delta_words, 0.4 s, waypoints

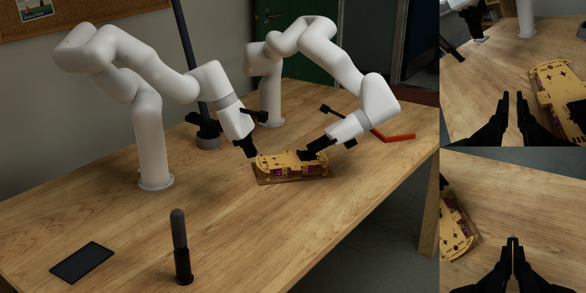R 53 614 1240, 40 90 -17, -46 4 -88, 2. L 268 662 1333, -89 45 -9, 3 25 97, 13. Camera 815, -3 44 90, 100 6 0

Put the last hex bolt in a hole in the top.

R right 74 down 30 away 44 tipnear 11 ccw 19 tipleft 2 close 2 L right 6 down 7 near 9 tipleft 1
